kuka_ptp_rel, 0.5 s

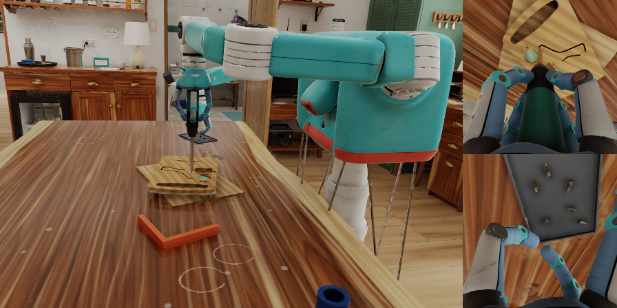R joints 37 76 -45 97 -102 81 52, 426 -468 795, -1 -3 -100, -91 41 0, 8, tips 0 -11 111, 96 0 108, 0 10 111, -93 0 111. L joints 91 23 -66 82 -90 97 78, 460 5 965, 0 -1 -100, 100 3 0, 24, tips 0 19 123, 19 0 123, 0 -19 123, -19 0 123. Torso joints 401. Base. Camera 477 953 1166, -12 -95 -30, -99 12 5

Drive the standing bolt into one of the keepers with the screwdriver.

R: PTP_REL {A1 -0.04, A2 0.02, A3 0.02, A4 -0.02, A5 0.02, A6 -0.05, A7 -0.05}
R: GRIP(7.7)
L: PTP_REL {A1 -2.31, A2 4.28, A3 0.16, A4 8.92, A5 0.12, A6 -0.17, A7 4.10}
L: GRIP(9.5)
L: SET_thumb({thumb_x 0.5, thumb_y 0.5, thumb_z 1.0})
L: SET_index({index_x -1.0, index_y 0.0, index_z 0.1})
L: SET_middle({middle_x 1.0, middle_y 0.0, middle_z 0.0})
